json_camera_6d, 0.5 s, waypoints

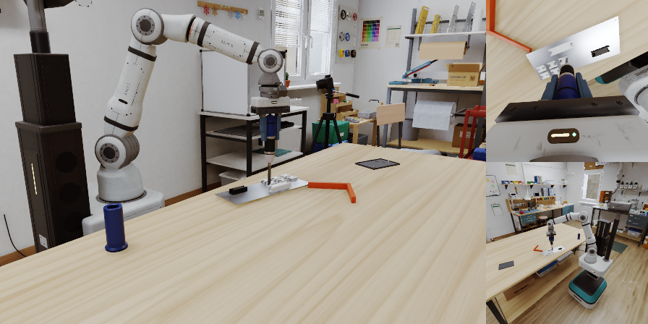R 84 -79 1156, 1 97 25, -92 10 -37, 33. Base. Camera 1147, 0 -97 -25
{"arm": {"position": [0.084, -0.079, 1.156], "rotation": [0.387, 0.232, -0.892, -0.922, 0.104, -0.373], "gripper": 0.033}, "base": [0.000, 0.000, 0.000]}

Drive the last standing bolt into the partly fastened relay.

{"arm": {"position": [0.084, -0.076, 1.157], "rotation": [0.387, 0.233, -0.892, -0.922, 0.103, -0.373], "gripper": 0.000}, "base": [0.000, 0.000, 0.000]}
